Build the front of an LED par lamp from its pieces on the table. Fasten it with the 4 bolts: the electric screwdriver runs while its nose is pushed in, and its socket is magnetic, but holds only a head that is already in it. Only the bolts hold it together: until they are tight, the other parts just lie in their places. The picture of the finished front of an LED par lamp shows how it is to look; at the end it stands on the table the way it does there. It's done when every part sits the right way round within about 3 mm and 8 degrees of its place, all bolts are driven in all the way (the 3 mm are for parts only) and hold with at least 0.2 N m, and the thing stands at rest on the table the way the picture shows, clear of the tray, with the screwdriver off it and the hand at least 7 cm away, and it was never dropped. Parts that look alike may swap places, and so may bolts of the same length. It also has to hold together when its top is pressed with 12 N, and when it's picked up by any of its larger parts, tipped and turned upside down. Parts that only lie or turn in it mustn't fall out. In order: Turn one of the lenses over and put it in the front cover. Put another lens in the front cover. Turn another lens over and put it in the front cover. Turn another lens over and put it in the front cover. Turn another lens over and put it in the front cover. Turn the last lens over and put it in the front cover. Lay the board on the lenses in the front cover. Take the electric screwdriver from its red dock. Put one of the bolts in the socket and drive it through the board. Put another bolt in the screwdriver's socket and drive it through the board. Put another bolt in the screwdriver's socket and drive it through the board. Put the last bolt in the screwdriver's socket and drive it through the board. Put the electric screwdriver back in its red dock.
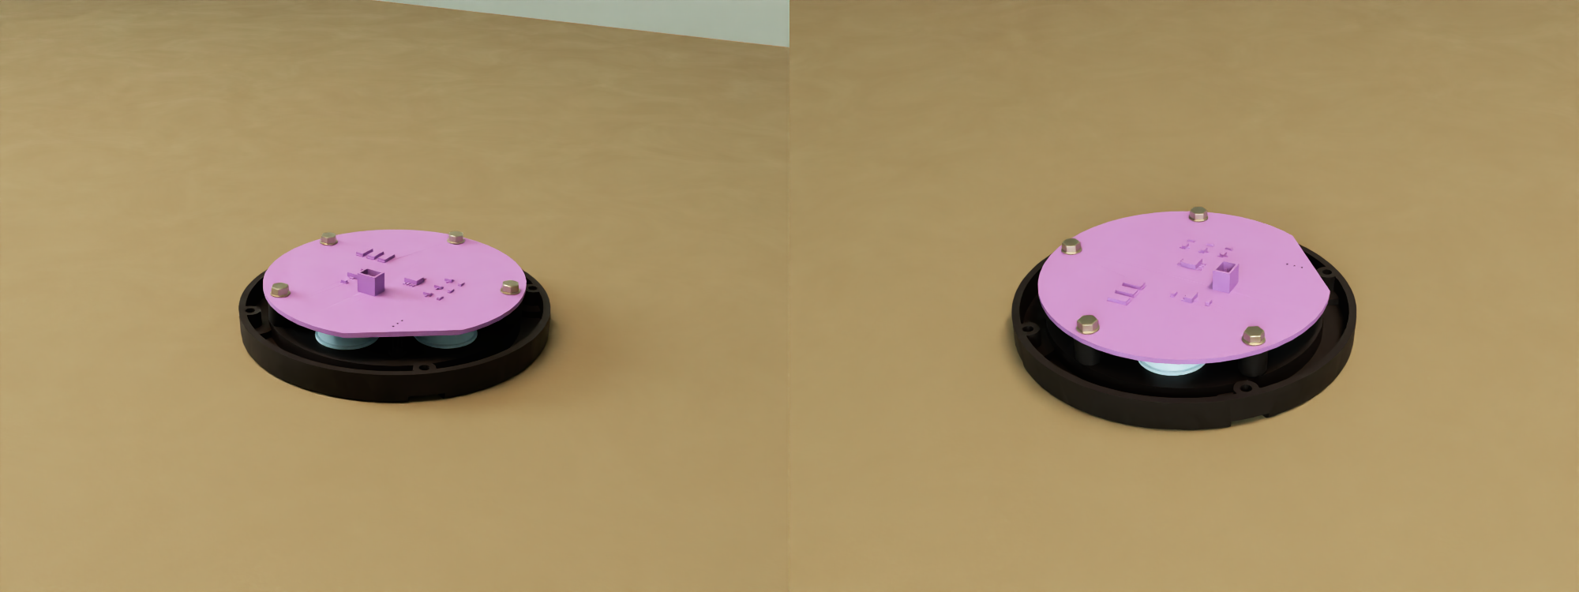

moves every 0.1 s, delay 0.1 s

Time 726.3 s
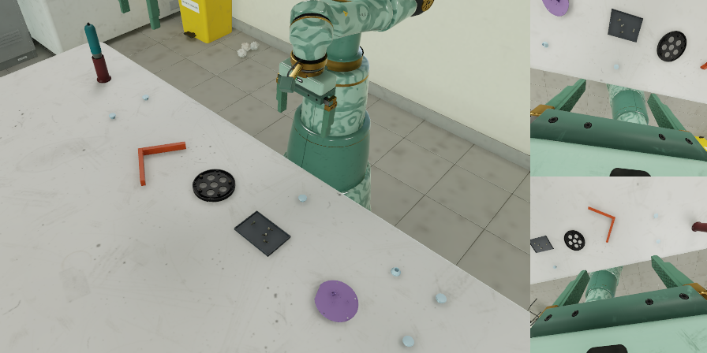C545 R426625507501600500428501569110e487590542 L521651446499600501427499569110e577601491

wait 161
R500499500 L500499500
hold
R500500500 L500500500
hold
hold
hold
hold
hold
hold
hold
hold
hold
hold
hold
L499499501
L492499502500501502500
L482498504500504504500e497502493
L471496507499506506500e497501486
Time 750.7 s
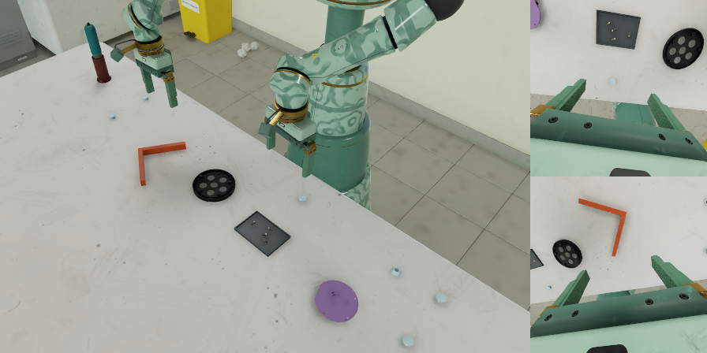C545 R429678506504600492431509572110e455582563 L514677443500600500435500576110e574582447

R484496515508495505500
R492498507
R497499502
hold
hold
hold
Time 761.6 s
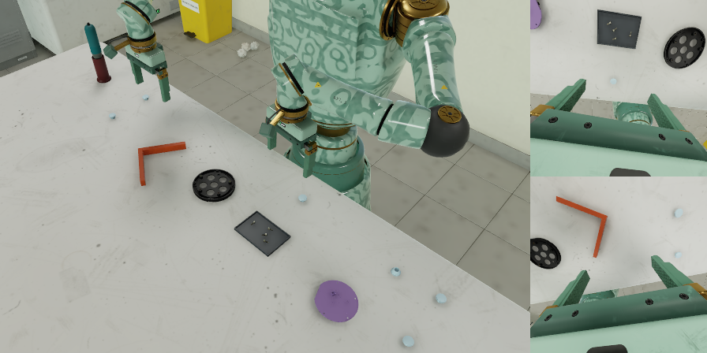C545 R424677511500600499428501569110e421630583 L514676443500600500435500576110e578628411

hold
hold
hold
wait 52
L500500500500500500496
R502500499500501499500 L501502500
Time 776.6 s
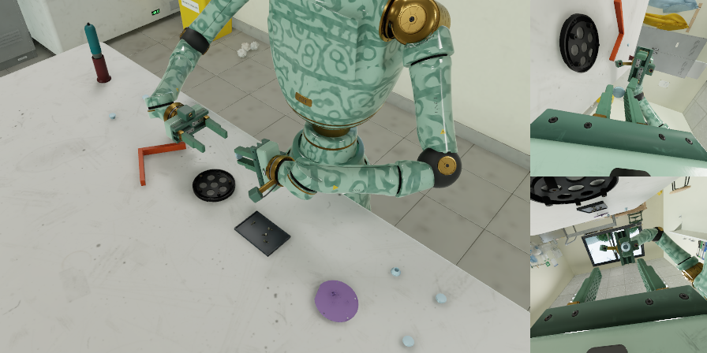C545 R470686468572500431569500572064e446675576 L482687462430520568486402514021e590674436

L479492509512499511500
L485495508507500507500
L492498506503500503500
L497499503
L499500501
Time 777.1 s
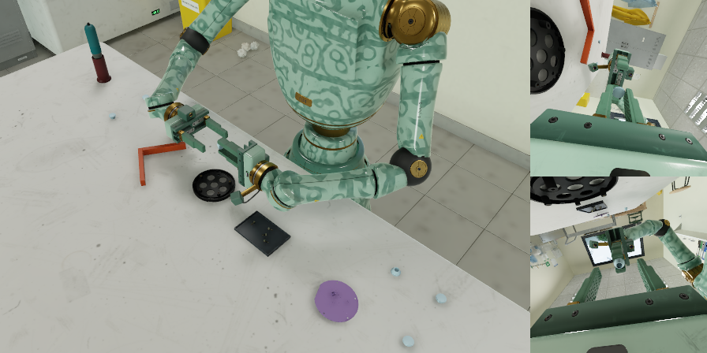C545 R470686468572500431569500572064e446675576 L474684465428499569500400498021e583680442

hold
hold
hold
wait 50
R500500500500500500497
R501499500
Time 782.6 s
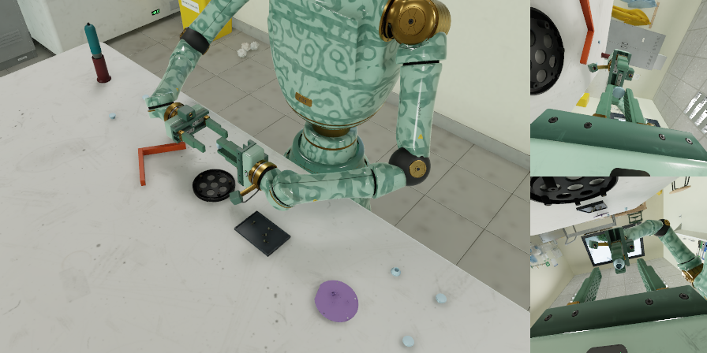C545 R470686468572500431569500572061e446675576 L473685465428499569500400498021e583679442

R503499498500500500497
R505499497
R506499495500501499497
R506498495
R506499495500500500497
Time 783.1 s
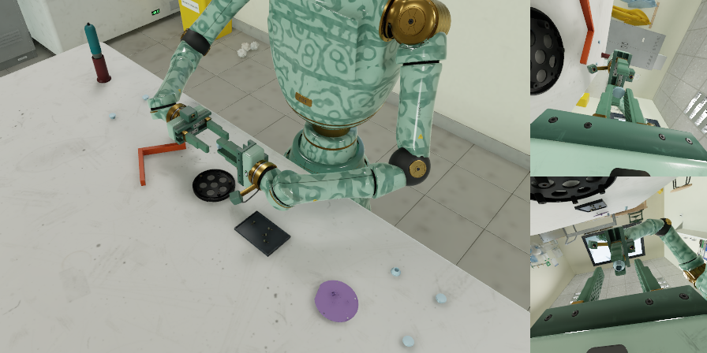C545 R472685466572499430570500572055e447676575 L473685465428499569500400498021e583679442

R505499496
R503500498500500500497
hold
R501500500500500500497
hold
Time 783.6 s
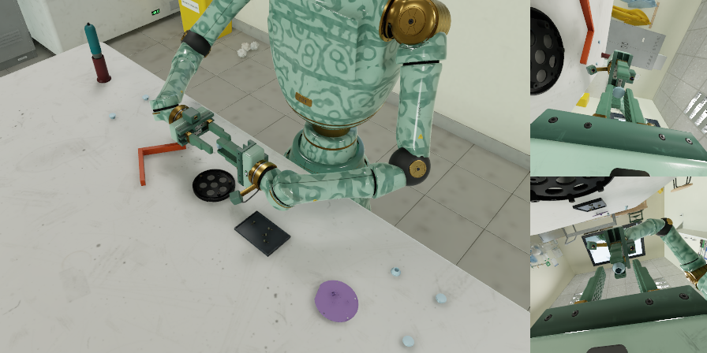C545 R474685465572500430570500572046e447676573 L473684465428499569500400498021e583679442

R501500500500500500497
hold
R500499501500500500497
hold
R500499500500500500497
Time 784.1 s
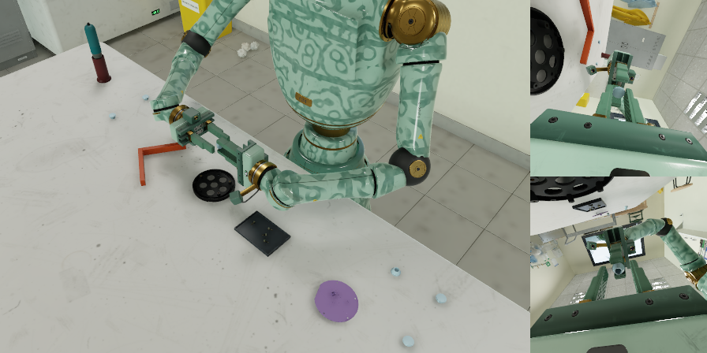C545 R474685465572500430570500572037e447676574 L473685465428499569500400498021e583679442

R500500500
R500500500500500500497
hold
R501499500500500500497
hold
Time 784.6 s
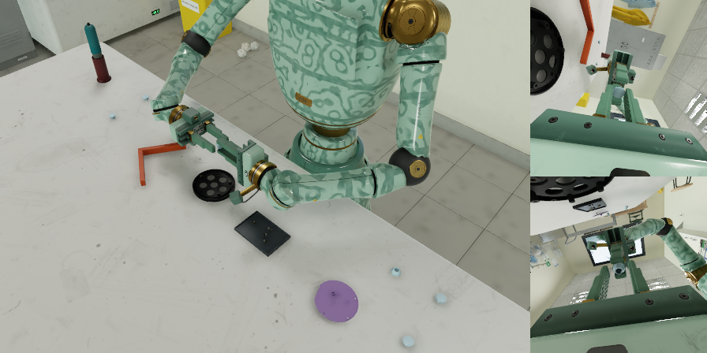C545 R474685465572500430570500572031e447676573 L473685465428499569500400498021e583679442

R500500501500500500497
R500500501
R500500501500500500497
hold
R500499500500500500497
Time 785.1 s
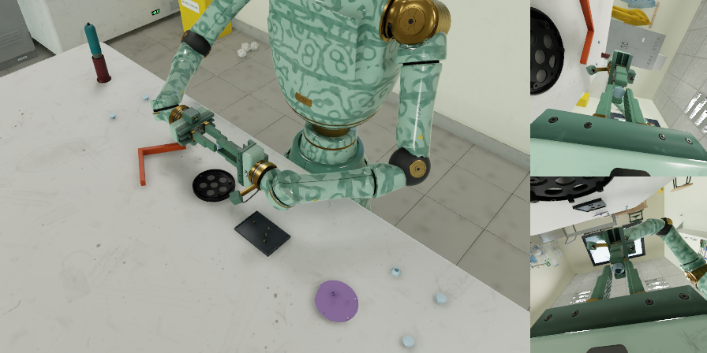C545 R474685465572499430570500572025e447676574 L473685465428499569500400498021e583679442

hold
R501500500500500500497
hold
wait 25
L500499501500500500514
hold
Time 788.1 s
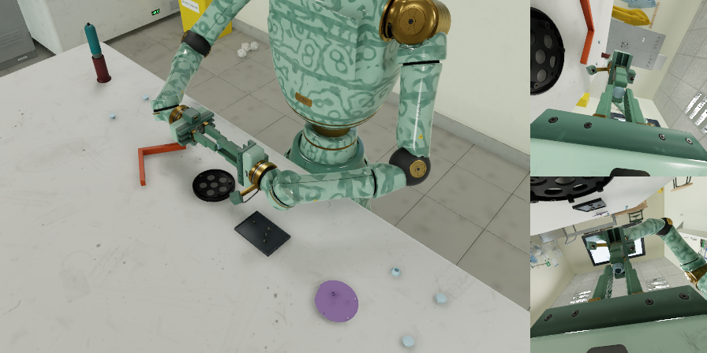C545 R474685465572499430570500572021e448676573 L473684465428499569500400498035e583679442

R500499500
hold
L501500500
R499499501 L504500497
R498500502 L508500493
R497500503500500501500 L515500487
R497500504500500502500 L522500481499500499500
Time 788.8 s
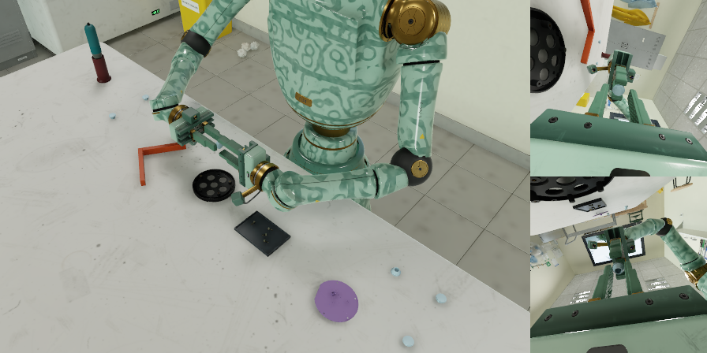C545 R473685465572500430569500572021e447676574 L476685463428499569500400498035e586679441

R496502503500500506500 L530502475496500496500
R495505501501499511500 L536506472494500492500
R496508498503498518500 L540509471492500488500
R498510494504497524500 L541511471490500485500
R498512492504496528500 L542512472488500483500
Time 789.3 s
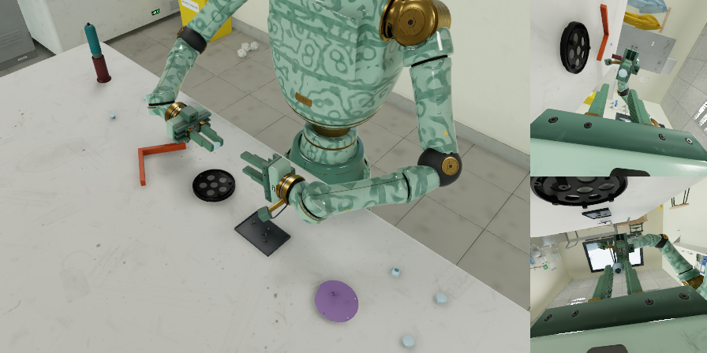C545 R471688465572517432567512573021e441671573 L493688449429516568486401508035e602668432

R498512492504494530500 L544512472487499482500
R498513492505493530500 L544512472486499482500
R498513493506491530500e487482476 L544512472486499481500
R497513493507490529500 L544513471487499481500
R497512492508489528500 L545513470487499482505
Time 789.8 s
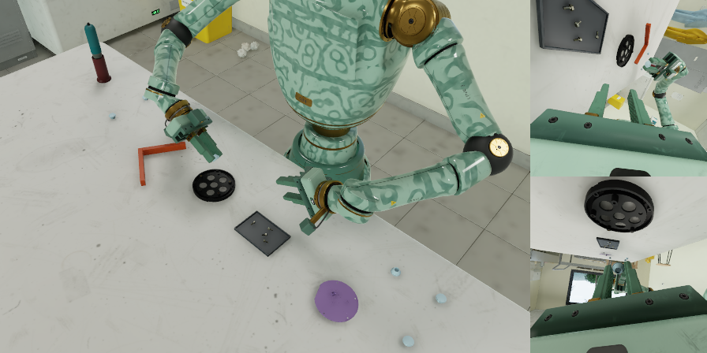C545 R470695461559558445543535583021e434661562 L516694434439554558454416531035e617650425

R496511493508487528500 L545513470486499482500
R497510494509486527500 L545511471486498482500
R496510494510485526500 L546511471486498482500
R496510494511484525500 L546510471485498482500
R496510494513483523500 L546510470485498482500
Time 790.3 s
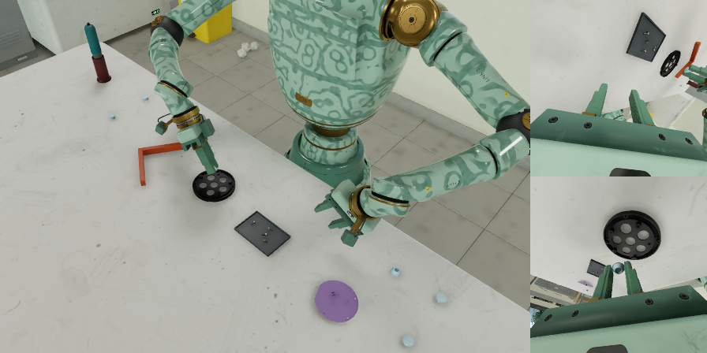C545 R467701457533589469502532595021e433651542 L540701418460583538430446546040e626636425

R496510494513483522500 L546510470485498482500
R496510495512485519500 L546509469486497482500
R496511496511487516500 L544508470486497483500
R497512497508491511500 L539507474487498485500
R499512498505494507500 L532506479489498488500
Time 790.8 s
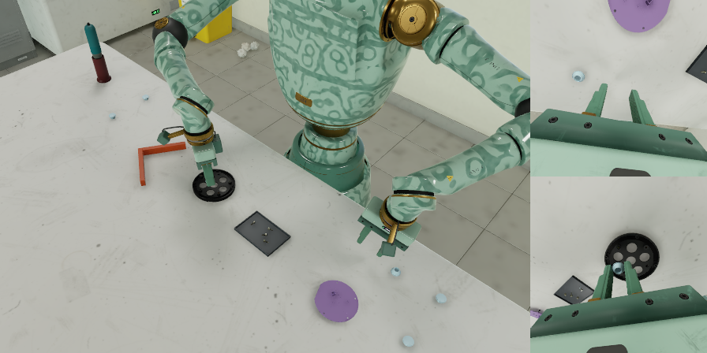C545 R465707454505600496469505595021e441645524 L563706401488599512416483552040e631628426

R499510500503497504500 L522504485492498491500
R500507501 L515502490494499494500
R501504500 L507501496
hold
L500500500
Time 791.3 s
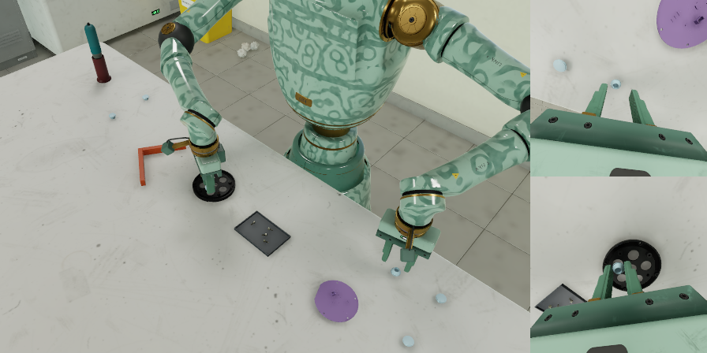C545 R465712454500600500465500594021e444646522 L572708395499600501414499552040e632627426

L500500500
hold
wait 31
R500499501500498500500
R499499502500496500500
R499499502500491500500
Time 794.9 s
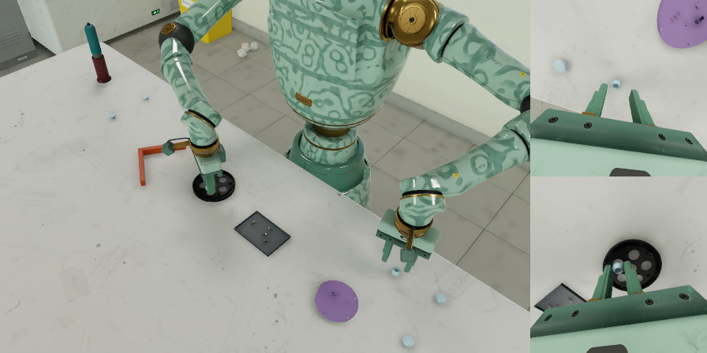C545 R464711454501600500462500593021e443646522 L572708395499600501414499552040e632627426

R498499502500484500500
R498499503500478500500
R497499504500474500500
R497499505500471500500
R497499504500469500500
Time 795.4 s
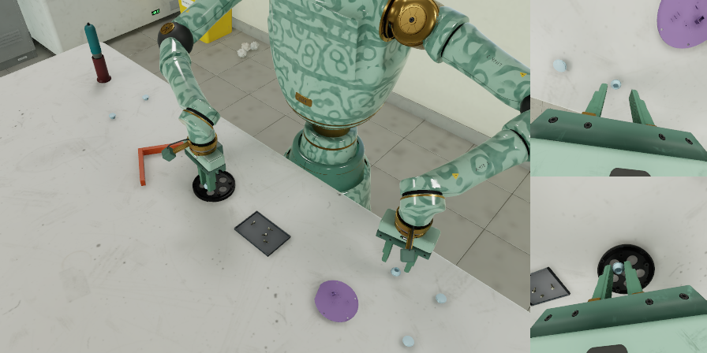C545 R463711455501600500428500570021e442647524 L572708395499600501414499552040e632627426

R497499504500469500500
R497499504500469500500
R497499505500469500500
R496498505500470500500
R496498505500470500500
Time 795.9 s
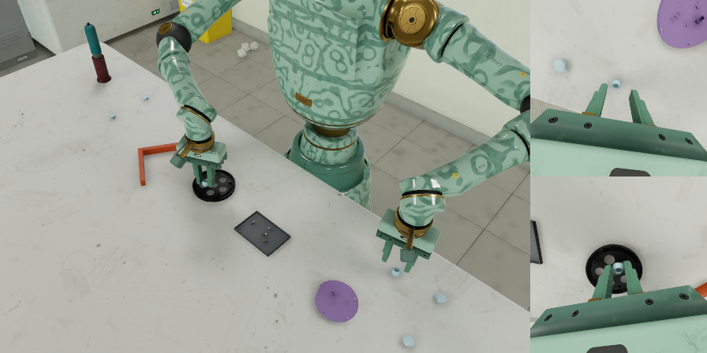C545 R462711457501600500402501520021e441648527 L572708395499600501414499552040e632627426

R497499504500469500500
R497500504500470500500
R497500504500472500500
R497500504500476500500
R498501503500481500500
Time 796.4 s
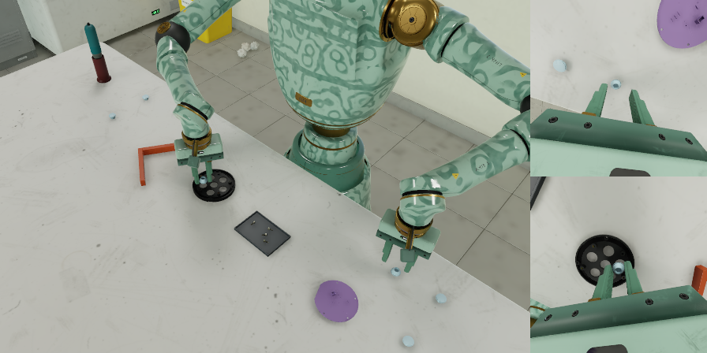C545 R460711459501600500405501468021e440649529 L572708395499600501414499552040e632627426

R499501502500487500500
R500501501500493500500
R500501501500497500500
hold
hold
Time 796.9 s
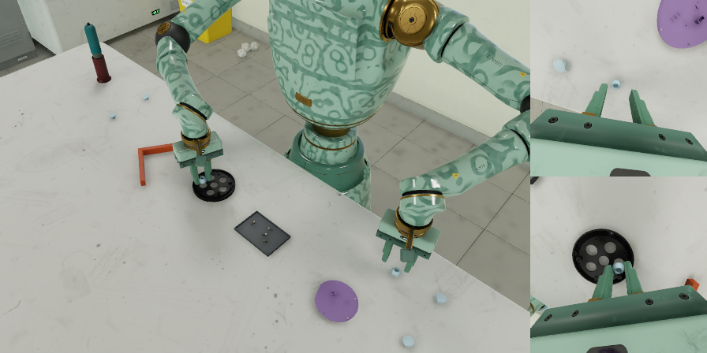C545 R460711460501600500411501455021e440650529 L572708395499600501414499552040e632627426

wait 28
R500502500
R500504500
R501506501
R500507501
R500506500
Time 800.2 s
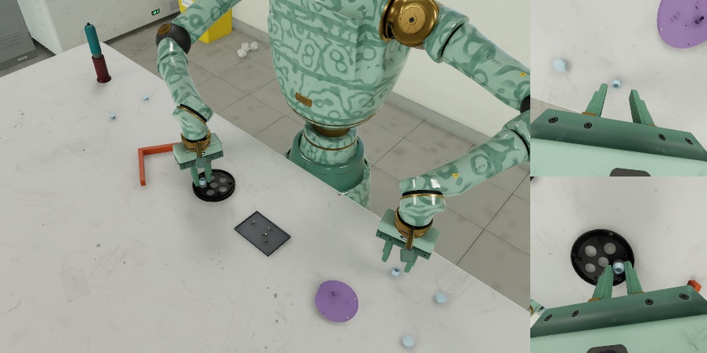C545 R460714460501600500410501455021e440651530 L572708395499600501414499552040e632627426

R500503500
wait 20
R500500500
hold
hold
hold
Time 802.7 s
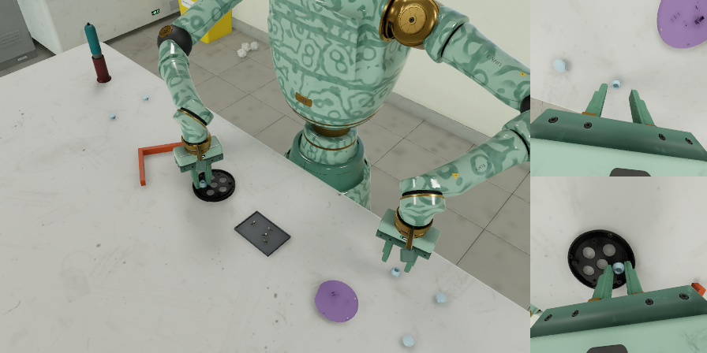C545 R460715460501600500410501455021e441651530 L572708395499600501414499552040e632627426

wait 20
R500499500500500500503
hold
hold
R500497500
R500495500500500501497
R500493501
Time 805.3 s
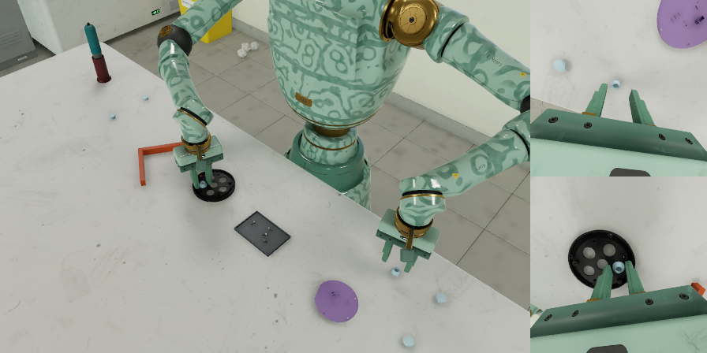C545 R460714459501600500410501456023e440651529 L572708395499600501414499552040e632627426

R500493501500500500497
R500494501
R500497500500500500497
R501499500
R501499500500500500497
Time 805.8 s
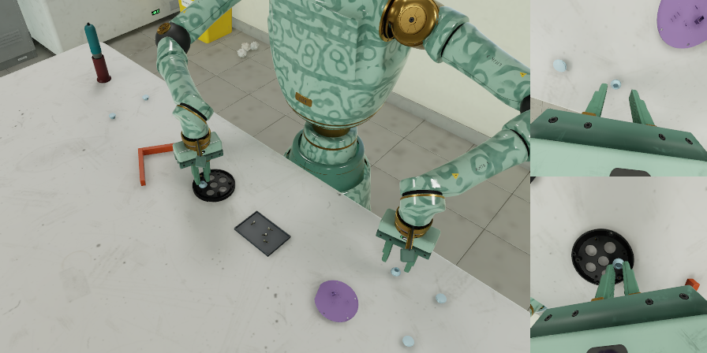C545 R460712460500600500410500456015e440650529 L572708395499600501414499552040e632627426

hold
R500499501500500500497
R500500501
R500500500500500500497
hold
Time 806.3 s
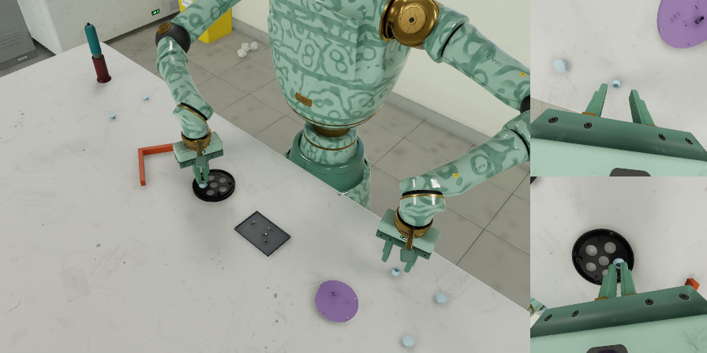C545 R460712460500600500410500456001e440650529 L572708395499600501414499552040e632627426

hold
R500501501
R500502501
R500503501
R501502500
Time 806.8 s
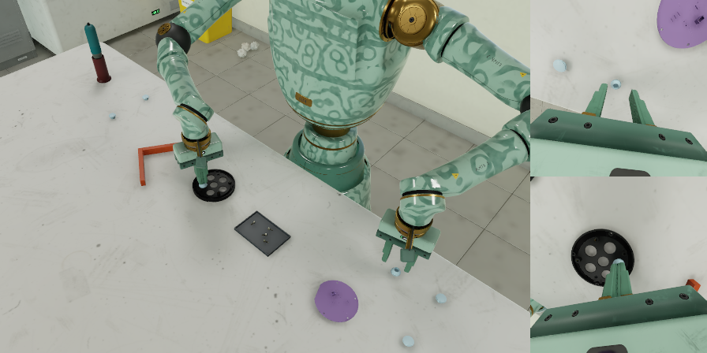C545 R460713460500600500410500456001e440650529 L572708395499600501414499552040e632627426

R501501500
hold
hold
hold
hold
hold
hold
hold
R500500500
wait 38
R500499500 L501502500
R500497500 L501505500500500500497
R500493500 L502510499
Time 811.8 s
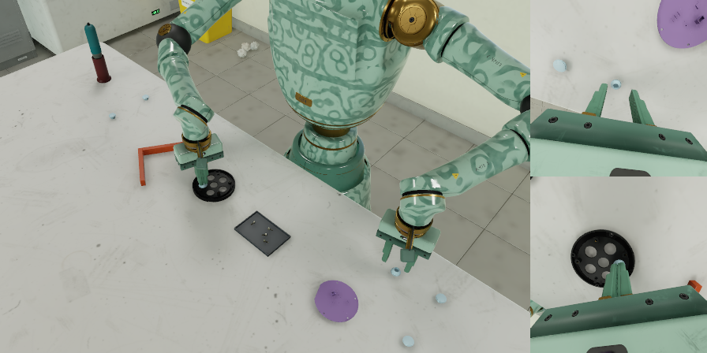C545 R460713459500600500410500456001e440650529 L572709395499600501414499552040e632627426

R500489501 L502514498
R499486502500501500500 L502514498500500500497
R496485504500502500500 L501512499
R490487510500505500500 L501508500500500500497
R483490517500509500508 L501505500
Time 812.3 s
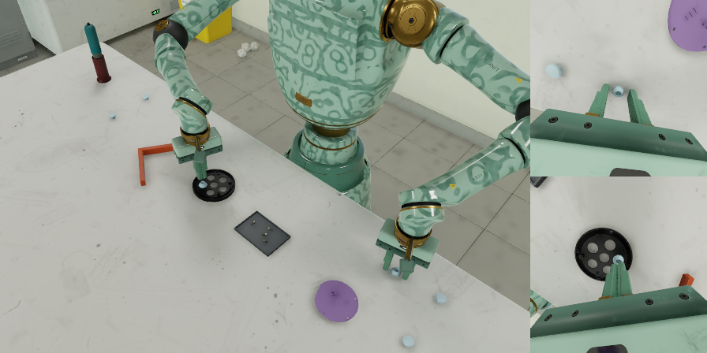C545 R459707461500600500409500458001e437647531 L573715394499600501414499552031e630631426

R475495524500514499500 L500501501499500500497
R469498530500517499504 L500500501
R471500528501516500500 L500499500500500500497
R476501523501513500500e490501524
R481501519500511500500 L500500500500500500497
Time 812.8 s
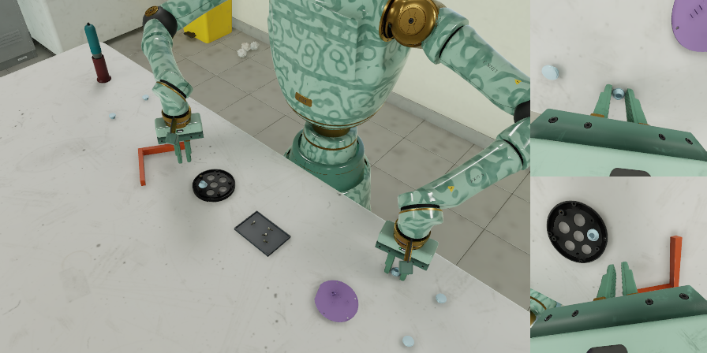C545 R445705474501600500402501482011e428645546 L573716394499600501414499552025e630631426

R482501519500510500504
R481500518500510500500 L501499501500500500497
R481501518500510500500
R481501518500510500500
R481500518501510500504
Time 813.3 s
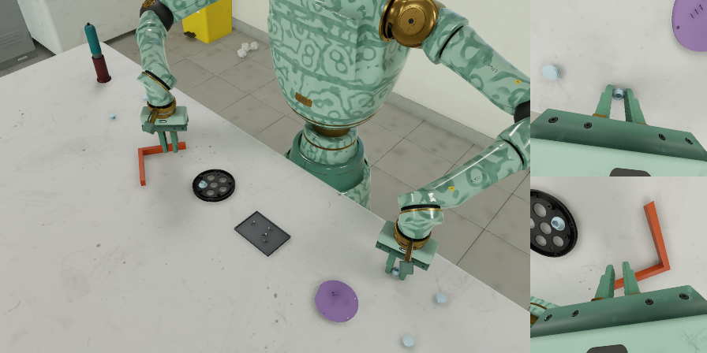C545 R434706484501600500400501503015e425644557 L573716394499600501414499552021e630631426

R481500518501511500500
R482501518500511500500
R482501518500510500500
R481501518500510500504
R481500518500510500500
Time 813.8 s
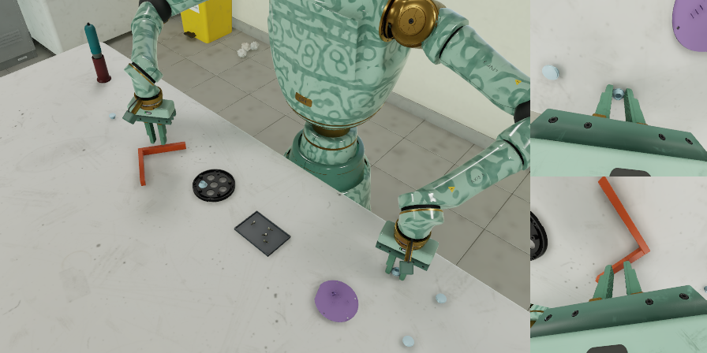C545 R425706493501600500402501521024e423642566 L573716394499600501414499552021e630631426

R481500518500510500500
R481501518500510500500
R481501518500511500504
R481501518500511500500
R481501518500510500500
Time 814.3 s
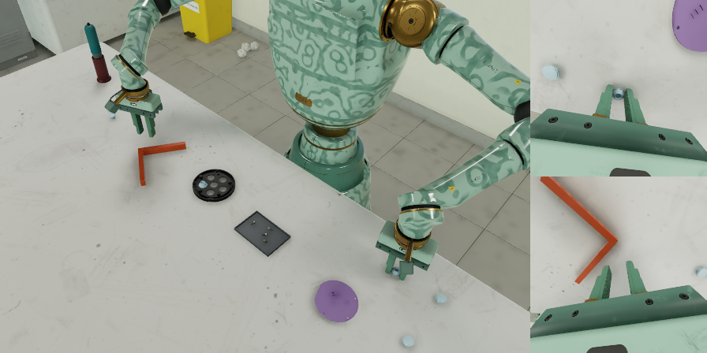C545 R415707503501600500408501539027e422640575 L573716394499600501414499552021e630631426

R481501518500510500500
R481500518500510500505
R482500518500510501500
R482500518500510501500
R481501518500511500500
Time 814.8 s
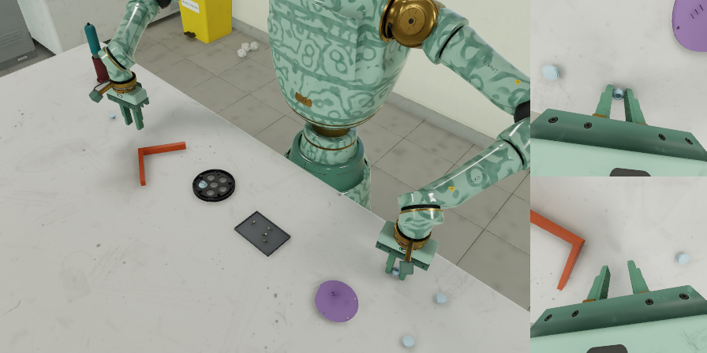C545 R405707512500600500417501556032e422638583 L573716394499600501414499552021e630631426

R481501519500511500504
R481501518500510500500
R481500518500510500500
R482500518500510500500
R482500518500510500500
